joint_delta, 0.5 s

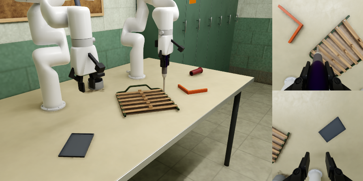R joints -20 -19 15 137 6 62 -8, 429 -351 220, 0 0 -100, 0 -100 0, 40. L joints 83 -25 -54 135 -23 62 52, 416 178 201, 0 1 -100, 17 -99 -1, 36. Camera 1127 -812 512, -64 68 -37, 73 68 -2

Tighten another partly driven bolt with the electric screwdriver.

R500499500501500499500500 L507512491499508494494464
